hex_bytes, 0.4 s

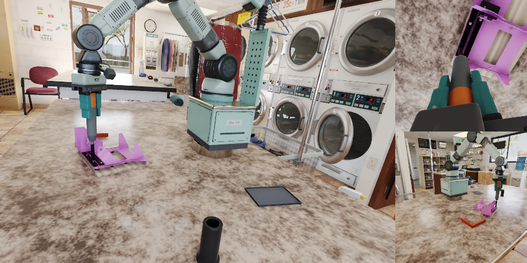R -324 174 679, 1 100 0, 29 0 96, 30. Camera 371, 3 28 96, 99 -10 0

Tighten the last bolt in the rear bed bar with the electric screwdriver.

7F6801831800800800FF4
